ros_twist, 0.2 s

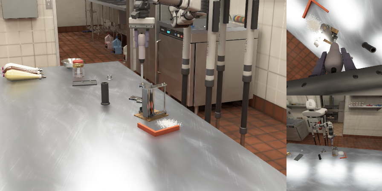R 660 457 337, 4 8 -100, 86 -50 0, 35. Base. Camera 1283 2102 648, -34 -89 -30, -93 36 -1

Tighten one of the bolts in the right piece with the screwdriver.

twist: {linear: {x: 0.006, y: 0.008, z: -0.002}, angular: {x: 0.00, y: 0.00, z: 0.00}}
gripper: {position: 0.000}
cmd_vel: {linear: {x: 0.000, y: 0.000}, angular: {z: 0.00}}
